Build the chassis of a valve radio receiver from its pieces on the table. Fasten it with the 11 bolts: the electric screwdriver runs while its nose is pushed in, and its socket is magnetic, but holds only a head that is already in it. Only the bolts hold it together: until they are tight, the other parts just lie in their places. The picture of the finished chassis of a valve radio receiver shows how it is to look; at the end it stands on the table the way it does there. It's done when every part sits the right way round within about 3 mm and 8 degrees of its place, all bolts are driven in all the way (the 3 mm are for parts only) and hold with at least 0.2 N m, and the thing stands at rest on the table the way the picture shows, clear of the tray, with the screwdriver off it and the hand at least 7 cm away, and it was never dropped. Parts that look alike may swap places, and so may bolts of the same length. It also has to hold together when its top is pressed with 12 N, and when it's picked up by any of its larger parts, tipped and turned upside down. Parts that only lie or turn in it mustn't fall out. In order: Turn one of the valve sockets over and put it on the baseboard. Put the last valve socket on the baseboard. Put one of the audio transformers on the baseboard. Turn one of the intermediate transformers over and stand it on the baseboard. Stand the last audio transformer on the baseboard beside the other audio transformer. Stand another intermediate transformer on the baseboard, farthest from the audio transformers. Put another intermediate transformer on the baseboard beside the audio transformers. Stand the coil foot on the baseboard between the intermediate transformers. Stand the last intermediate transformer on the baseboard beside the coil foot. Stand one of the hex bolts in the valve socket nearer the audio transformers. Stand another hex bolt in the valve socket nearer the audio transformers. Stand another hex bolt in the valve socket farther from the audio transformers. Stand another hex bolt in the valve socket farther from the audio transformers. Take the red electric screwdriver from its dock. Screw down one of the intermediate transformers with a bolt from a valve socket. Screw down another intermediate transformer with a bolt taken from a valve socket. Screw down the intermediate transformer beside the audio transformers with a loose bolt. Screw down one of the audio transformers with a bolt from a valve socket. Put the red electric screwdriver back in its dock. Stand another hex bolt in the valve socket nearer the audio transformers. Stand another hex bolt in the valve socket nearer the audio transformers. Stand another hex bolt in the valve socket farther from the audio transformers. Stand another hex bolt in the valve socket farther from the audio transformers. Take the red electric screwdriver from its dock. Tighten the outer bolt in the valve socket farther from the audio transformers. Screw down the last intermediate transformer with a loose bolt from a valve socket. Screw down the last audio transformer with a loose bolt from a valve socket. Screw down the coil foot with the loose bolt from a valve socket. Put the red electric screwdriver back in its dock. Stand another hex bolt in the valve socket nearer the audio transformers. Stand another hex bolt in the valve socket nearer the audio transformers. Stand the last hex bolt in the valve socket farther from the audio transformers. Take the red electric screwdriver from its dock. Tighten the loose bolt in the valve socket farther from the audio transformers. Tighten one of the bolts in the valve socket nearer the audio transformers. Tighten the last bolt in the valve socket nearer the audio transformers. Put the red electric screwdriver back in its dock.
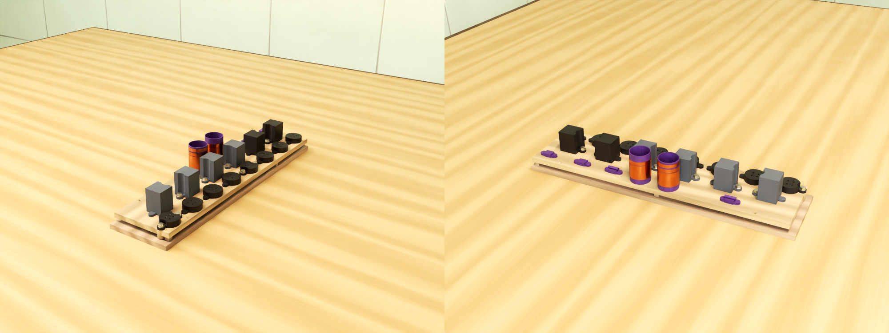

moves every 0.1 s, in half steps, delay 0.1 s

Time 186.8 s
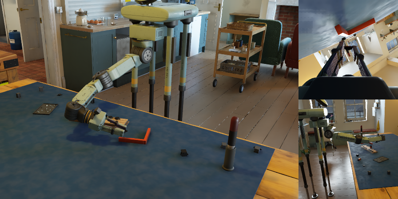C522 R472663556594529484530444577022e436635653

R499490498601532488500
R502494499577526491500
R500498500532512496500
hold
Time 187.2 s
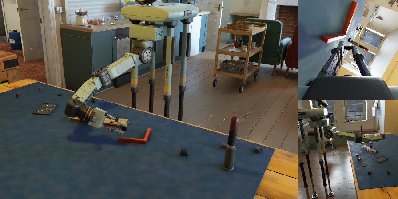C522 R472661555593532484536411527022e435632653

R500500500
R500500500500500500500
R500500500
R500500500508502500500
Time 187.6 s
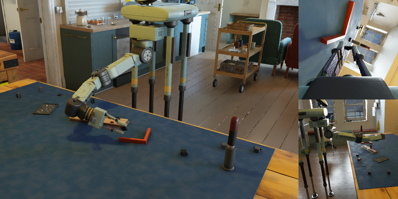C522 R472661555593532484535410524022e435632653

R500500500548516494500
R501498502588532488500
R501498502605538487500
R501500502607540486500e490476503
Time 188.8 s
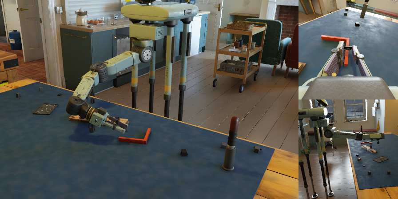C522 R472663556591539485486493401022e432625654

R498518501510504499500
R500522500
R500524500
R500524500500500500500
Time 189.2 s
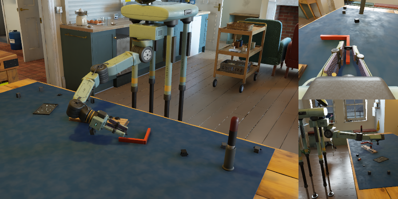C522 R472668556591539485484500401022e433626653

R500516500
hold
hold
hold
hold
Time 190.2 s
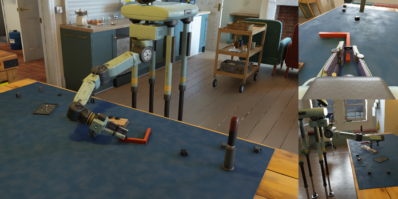C522 R472671556591539485483500401022e434628653

hold
R500500500
hold
hold
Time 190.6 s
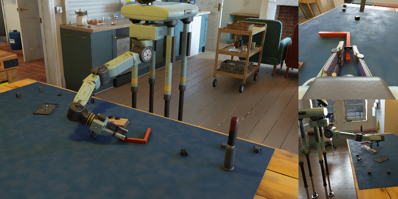C522 R472671557591539485483500401022e434629653

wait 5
R500498500500500500515
R500498500500500500503
R500500500
R500502500
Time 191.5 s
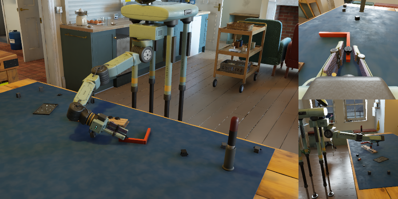C522 R472671557591539485483500401025e434629653

R500504500500500500508
hold
hold
hold
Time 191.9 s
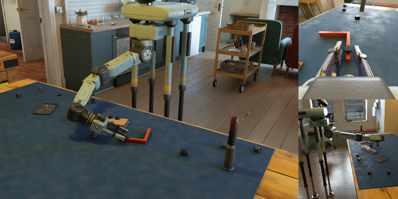C522 R472671557591539485483500401033e434629653

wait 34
R500496500
R499484498
R499470498501500504504
R501462498504500520500
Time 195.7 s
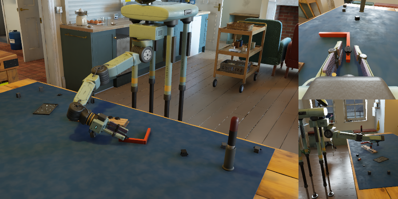C522 R472670556591539485483500401033e434628653

R503464497507500538500
R508478500510500553500
R511492501511500564500
R508500500511500570500
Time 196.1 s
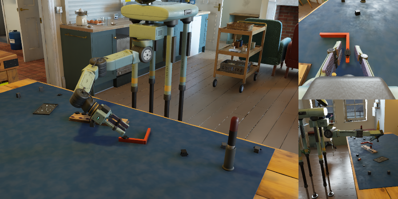C522 R473663556578561487483501401037e430614653

R508500498511500570500
R506498498512500567500
R506498498512500567500
R506498498510500562500
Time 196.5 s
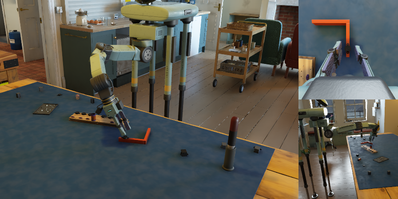C522 R475663556531595495483500401037e444590646

R506500498508502552500
R504510499506502532500e540496481
R502518499502500514500
R500516500
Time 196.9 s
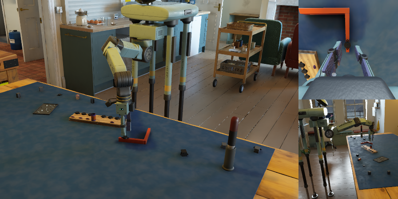C522 R476664555501600499482500402037e453586642

hold
hold
hold
hold
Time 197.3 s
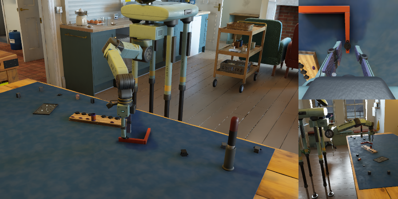C522 R476666555499600500483500402037e454587642

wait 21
R501506502
R502516501
R502520501
R500520500
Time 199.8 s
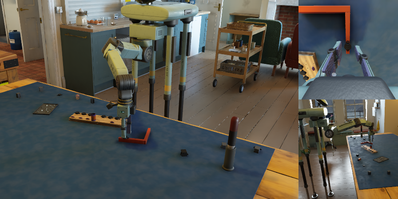C522 R476667556500600500483500402037e453588641

R498514501499498498500
hold
R500500500500500500500
R502500499500500500477
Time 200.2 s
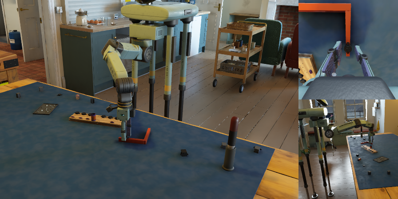C522 R476670556500600500483500401037e453589641

hold
hold
hold
hold
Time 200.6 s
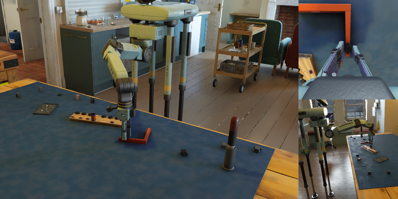C522 R476670556500600500483500401021e453589641

hold
hold
R500500500500500500490
hold
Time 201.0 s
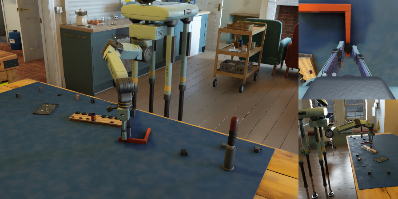C522 R476670556500600500483500401021e453589641

hold
hold
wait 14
R500488500
R502472499
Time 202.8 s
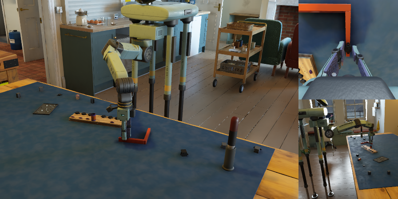C522 R476670556500600500483500401021e453589641

R500456515
R497452539501502502500e467462529
R491466567502504499500e439464548
R488488590502504499500e422480559
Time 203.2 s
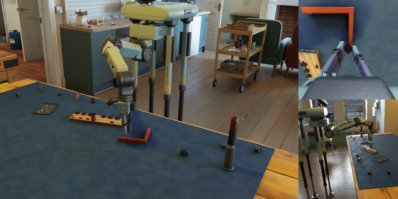C522 R476662559499600499483499402021e450583645

R487498600502504499500e412498567
R489500600502504499500e419506564
R489502602502506499500e426508566
R491504599
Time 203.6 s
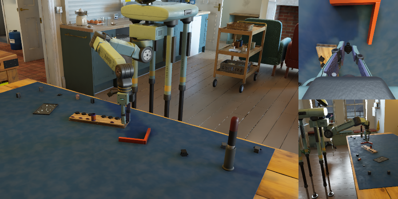C522 R473660580499600499480498402021e432581659

R490504597504504499500e446502564
R490502591502504499500e448514562
R491516567502504499500
R495532537
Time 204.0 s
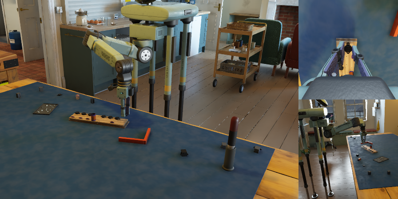C522 R471661601499600499477498403021e420581673

R498538513
R499534504
R501522502
hold
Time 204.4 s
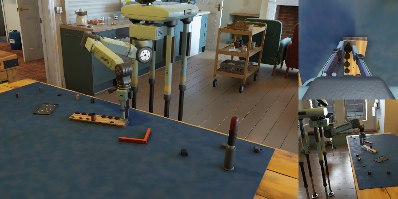C522 R471668606500600500476500403021e417584675

hold
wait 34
R500502500
R501506502
R501506502
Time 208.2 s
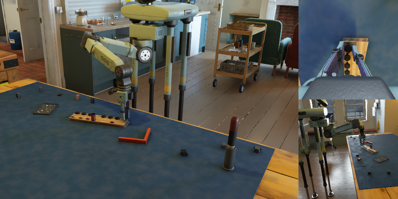C522 R471669606500600499476499403021e417585675

R501506502
hold
hold
R501502502
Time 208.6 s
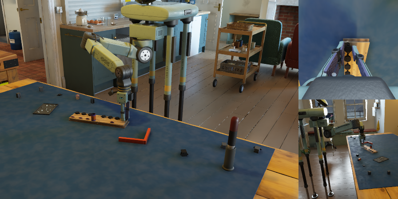C522 R471670606500600499476499403021e417585675

hold
hold
R500502500
hold
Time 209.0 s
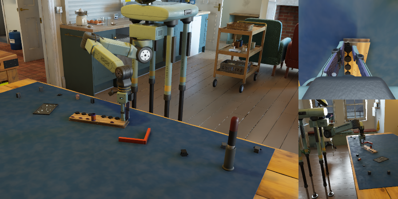C522 R471671606500600499476499403021e417585675

R502502499
R502502499
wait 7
R502500499500500500515
R502500499500500500507
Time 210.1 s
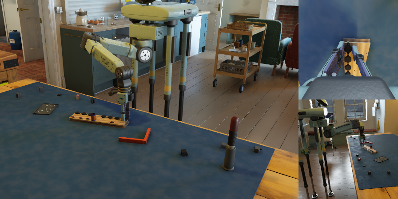C522 R471671606499600500476499403021e417585675

hold
hold
hold
R498494501
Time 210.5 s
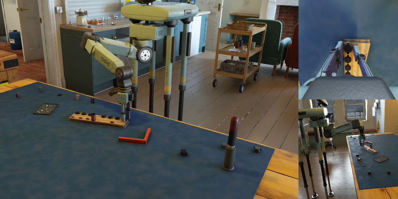C522 R471671606499600500476499403028e417585675

R498488501
R498484501
R499484498
R499490498
